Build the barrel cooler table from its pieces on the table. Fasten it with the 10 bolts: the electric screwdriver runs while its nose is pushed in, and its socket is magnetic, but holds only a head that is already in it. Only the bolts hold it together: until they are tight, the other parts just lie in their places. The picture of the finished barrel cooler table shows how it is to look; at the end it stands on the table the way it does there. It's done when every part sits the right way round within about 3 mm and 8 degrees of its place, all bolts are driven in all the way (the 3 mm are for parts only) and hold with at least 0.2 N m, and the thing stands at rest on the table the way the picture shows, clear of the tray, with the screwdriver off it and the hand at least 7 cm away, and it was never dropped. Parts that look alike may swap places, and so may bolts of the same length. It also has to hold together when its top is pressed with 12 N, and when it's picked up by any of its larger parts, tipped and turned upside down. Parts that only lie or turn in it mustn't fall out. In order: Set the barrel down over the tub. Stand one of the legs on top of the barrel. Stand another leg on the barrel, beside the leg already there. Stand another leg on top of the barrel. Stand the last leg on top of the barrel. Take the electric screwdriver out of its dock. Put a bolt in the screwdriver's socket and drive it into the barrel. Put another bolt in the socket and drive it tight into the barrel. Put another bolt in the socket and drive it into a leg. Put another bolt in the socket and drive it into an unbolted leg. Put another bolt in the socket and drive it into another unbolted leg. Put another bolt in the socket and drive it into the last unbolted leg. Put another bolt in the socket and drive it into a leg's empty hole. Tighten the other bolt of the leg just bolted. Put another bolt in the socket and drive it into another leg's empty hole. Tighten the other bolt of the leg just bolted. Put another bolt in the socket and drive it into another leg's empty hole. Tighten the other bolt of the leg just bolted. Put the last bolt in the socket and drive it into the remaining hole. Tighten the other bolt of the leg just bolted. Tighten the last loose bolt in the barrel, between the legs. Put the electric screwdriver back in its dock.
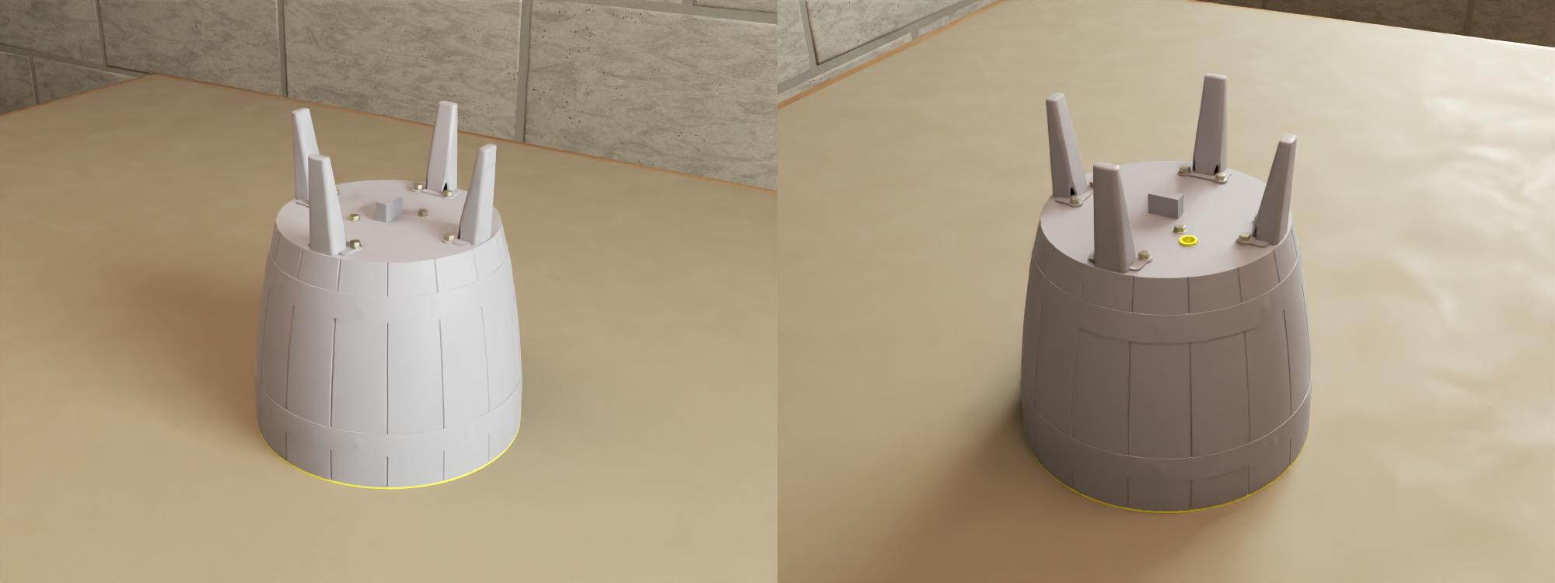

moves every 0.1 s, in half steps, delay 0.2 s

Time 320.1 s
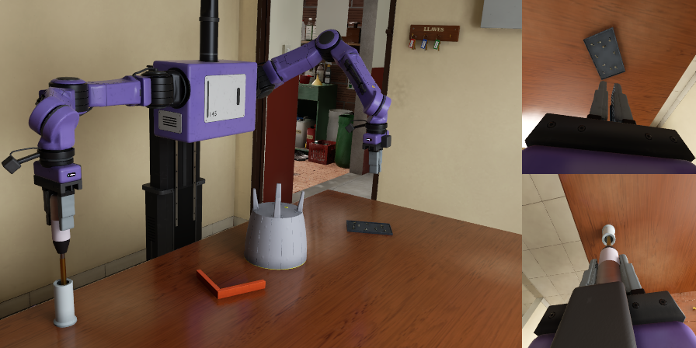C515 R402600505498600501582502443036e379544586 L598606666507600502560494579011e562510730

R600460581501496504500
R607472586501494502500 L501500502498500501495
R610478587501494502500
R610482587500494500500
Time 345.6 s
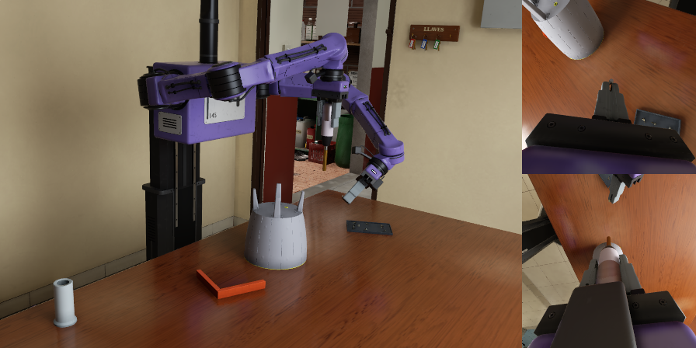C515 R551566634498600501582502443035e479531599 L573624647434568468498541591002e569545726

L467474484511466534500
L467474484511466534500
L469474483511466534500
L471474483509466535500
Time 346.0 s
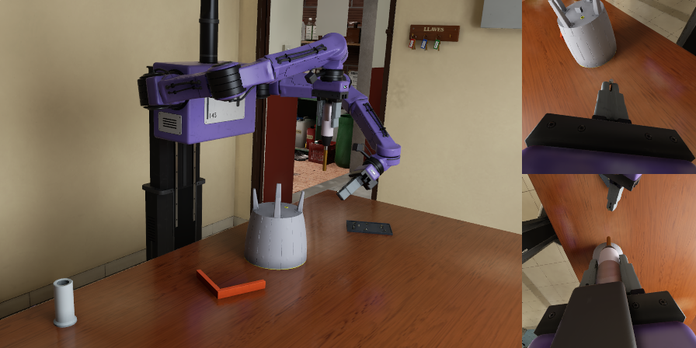C515 R551566634498600501582502443035e479531599 L568620645429557459473532591002e570545728

L471474483509468535500e504508530
L473474482509468535500
L473474482511468534500
L470472481511468532500
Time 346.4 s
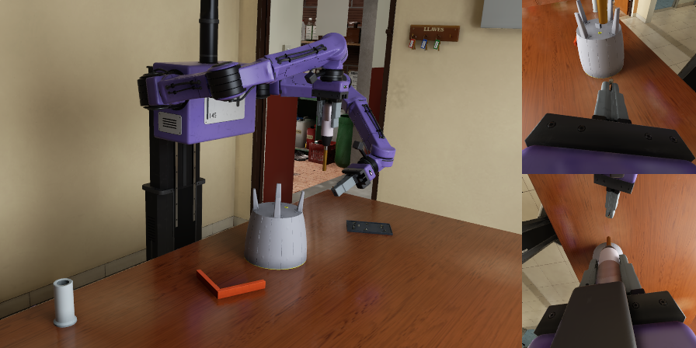C515 R551566634498600501582502443035e479531599 L563617642427546449452519586002e570545732

L467470476510472530500
L464468472506478523500
L460468467
L465470470502494506500
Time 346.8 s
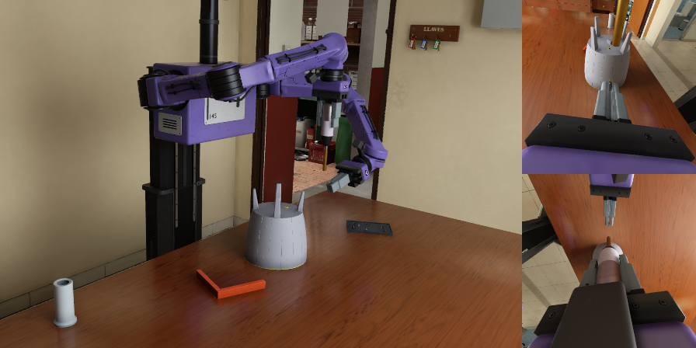C515 R551566634498600501582502443035e479531599 L558613639429537439436504577002e571545736

L474478478
L484484488
L492490494
L497490497
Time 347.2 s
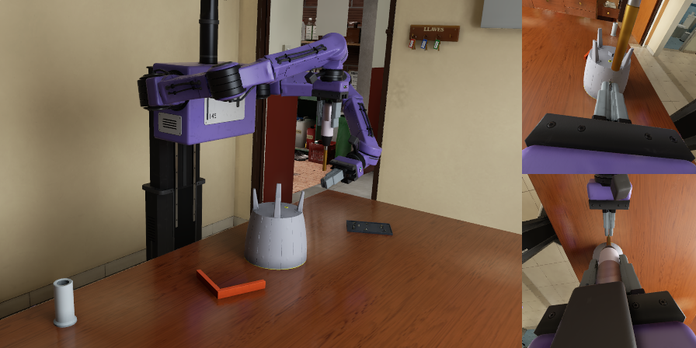C515 R551566634498600501582502443035e479531599 L553609635430534437433500574002e571543736

L498492499
hold
hold
L500498500
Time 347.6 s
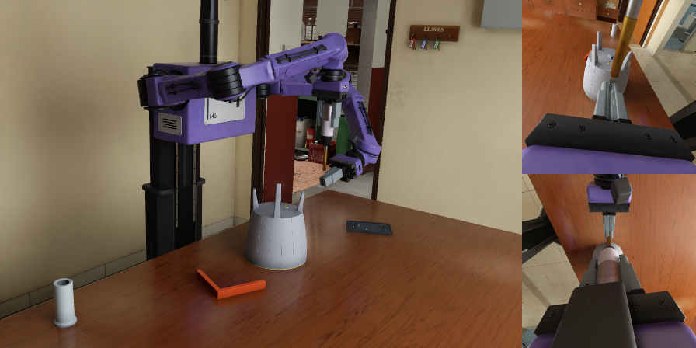C515 R551566634498600500582502443035e479531599 L553607634430534437433501574002e571542736

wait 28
R496500499
R489508497
R486514495
R489514497
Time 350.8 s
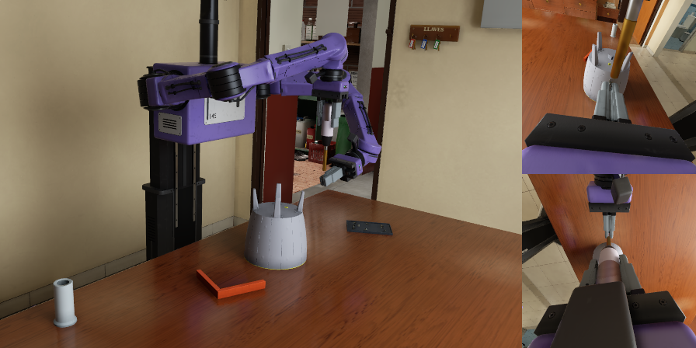C515 R551566634498600500582502443035e479532599 L553607634430534437433500574002e571542736

R493512498 L500498500
R498508501 L500498500
R498506501
R501506502
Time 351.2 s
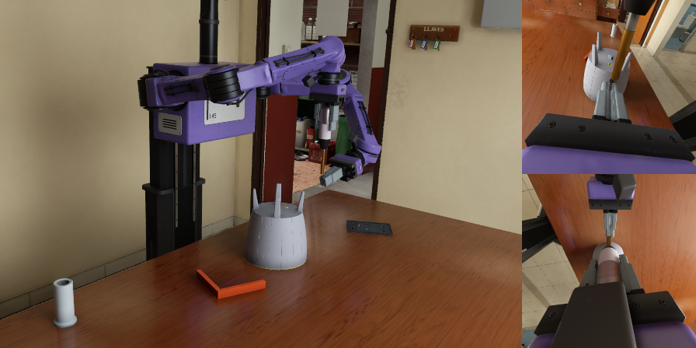C515 R550568634498600501582502443035e478534597 L553607634430534437433500574002e571542736

R500506500
R500508500
L498496501498500501509
R498506501
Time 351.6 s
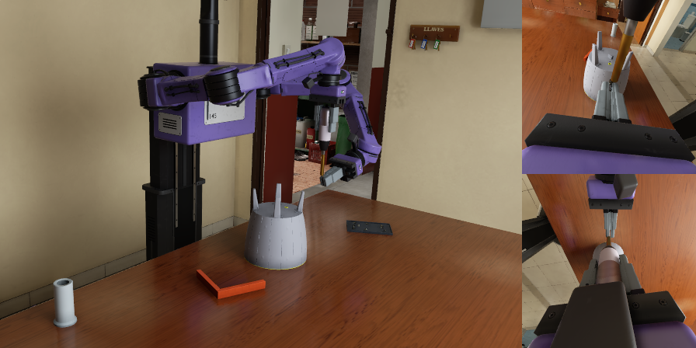C515 R550569634498600500582502443035e478534597 L553607634430535437433500574003e571542736

R498504501 L498496499495500505500
L498496499487500514500
L495496497479500522500
L497498497474500527500
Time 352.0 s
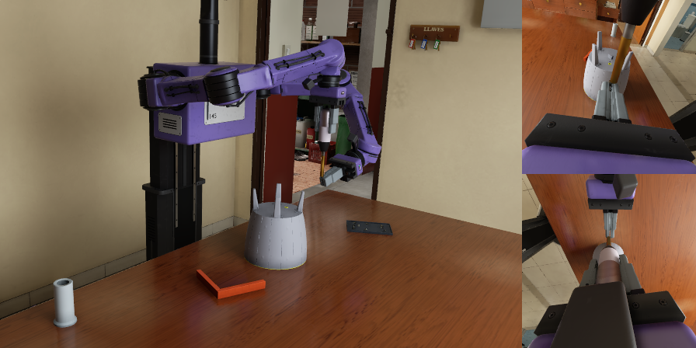C515 R550570634498600501582502443035e478535597 L553607634430534437433501574003e571542736

L497498497471500530500
L498496499471500532500
L496496499474498527500
R498496501 L498496499482498519500
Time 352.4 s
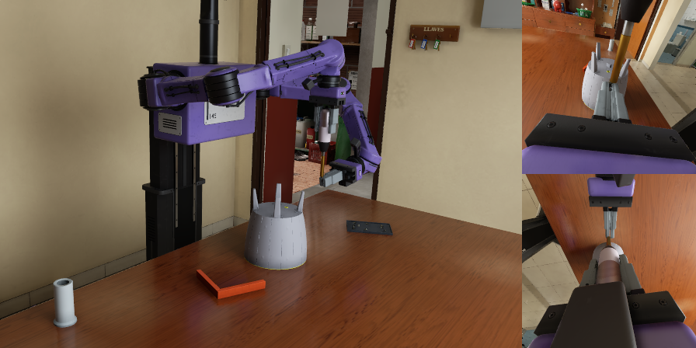C515 R550570634498600500582501443035e477535597 L552607634427518434433501574003e571551736

R498492501 L498496501
R498488501
R501486502
R503486503 L498502501
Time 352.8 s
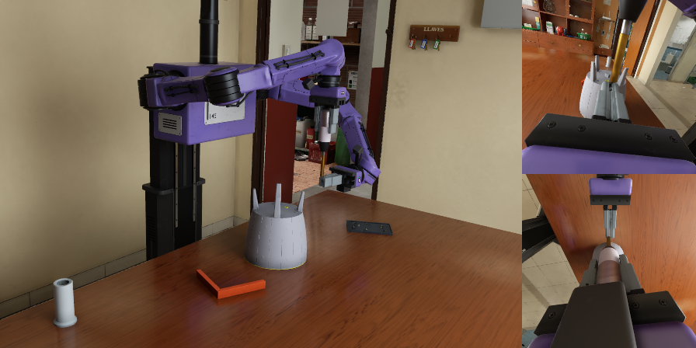C515 R550570634499600500582501443035e477534597 L552607633426501433433501574003e570558735

R507486504
R509490504
R509492502
hold
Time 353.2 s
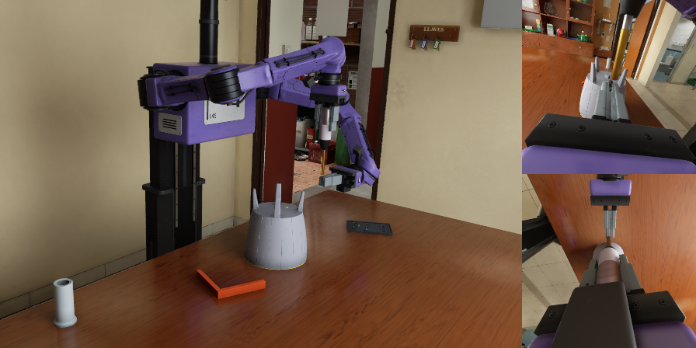C515 R550568634498600501582502443035e478533598 L552607633426500432432501574003e570558735

hold
R500496500
hold
hold
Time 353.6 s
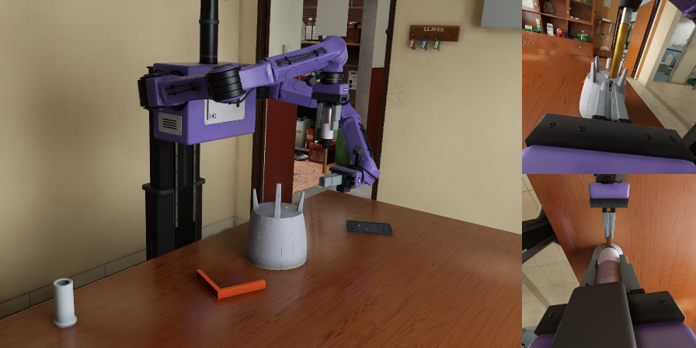C515 R551568634498600500582502443035e479533599 L552607633426500432432501574003e570558735

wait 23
R498498501
R495504495
R492508492
R492508492
R495504495
R498502499
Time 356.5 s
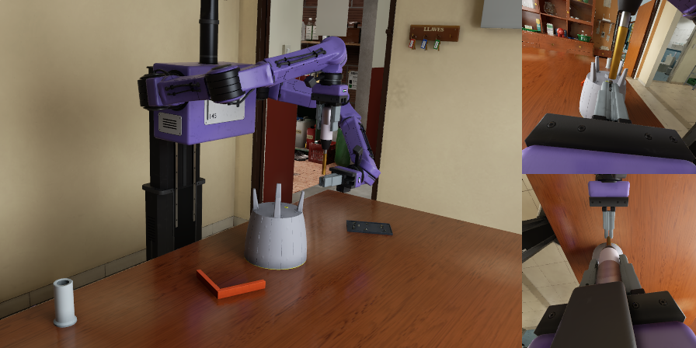C515 R551569633498600500582502443035e478533598 L552607633426500432432501574003e570558735

R501502502 L501498502
R501502502
R499502502
R498504501
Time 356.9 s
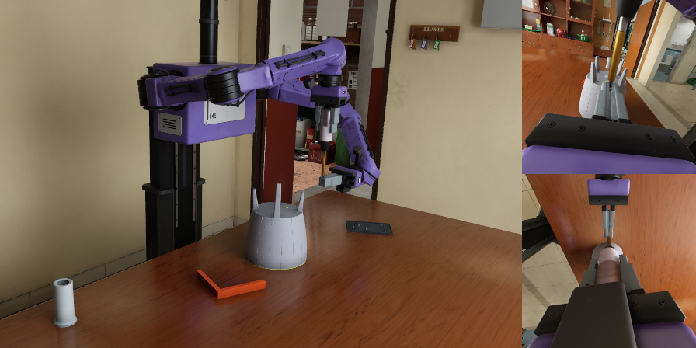C515 R551570633498600500582502443035e478534597 L552607633426500432432501574003e570558735

R498504501
R498506501
R498508501
R499512502
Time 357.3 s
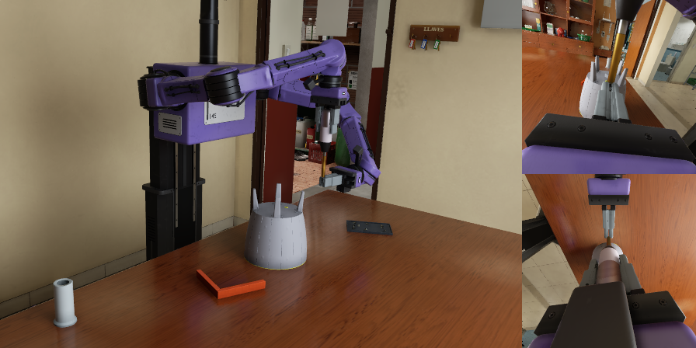C515 R551570633499600501582502443035e478534597 L552607633426501432432501574003e570558735

R498514501
hold
hold
hold
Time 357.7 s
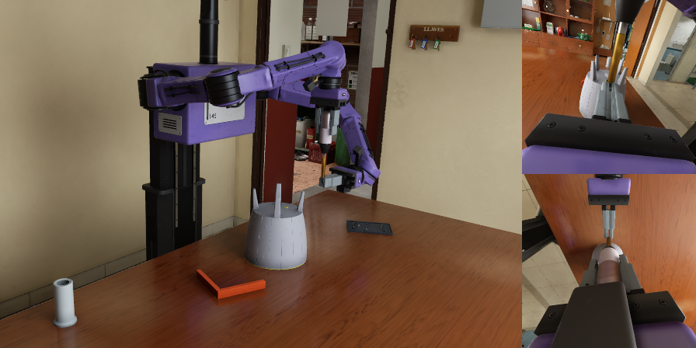C515 R550571633498600500582502443035e478535597 L552608634426502433433501574003e570558735

R500504500
R500498500 L498496499
R500494500 L498496501500500500500
R498492501
